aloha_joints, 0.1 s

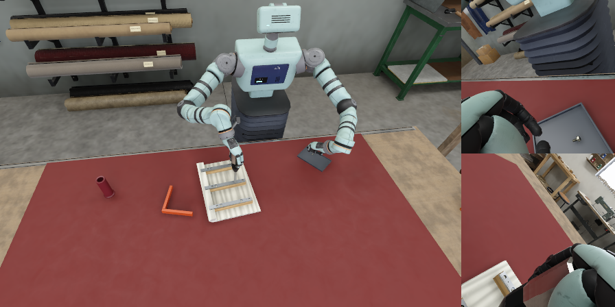R joints 58 54 -19 98 89 -96 46, 606 -242 187, 3 4 -100, 93 35 4, 25, tips 1 21 103, 18 58 105, 4 59 105. L joints 66 38 -41 69 153 -141 -25, 490 174 56, -22 17 -96, 61 79 0, 2, tips 15 -29 91, 15 -51 92, 6 -37 62. Torso joints 177. Base. Camera 1255 -363 981, -66 10 -75, 13 99 1
[1.153, 0.666, -0.721, 1.208, 2.675, -2.458, -0.439, 0.03, 0.015, -0.029, 0.091, 0.015, -0.051, 0.092, 0.006, -0.037, 0.062, 1.008, 0.947, -0.339, 1.715, 1.553, -1.684, 0.805, 0.30, 0.001, 0.021, 0.103, 0.018, 0.058, 0.105, 0.004, 0.059, 0.105, 0.177, 0.000, 0.000, 0.000]

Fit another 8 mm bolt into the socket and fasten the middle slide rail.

[1.157, 0.662, -0.723, 1.198, 2.676, -2.460, -0.441, 0.03, 0.015, -0.028, 0.091, 0.015, -0.051, 0.092, 0.005, -0.037, 0.062, 1.055, 1.058, -0.503, 1.707, 1.575, -1.525, 0.806, 0.13, 0.014, 0.036, 0.100, 0.017, 0.048, 0.102, 0.004, 0.051, 0.104, 0.177, 0.000, 0.000, 0.000]
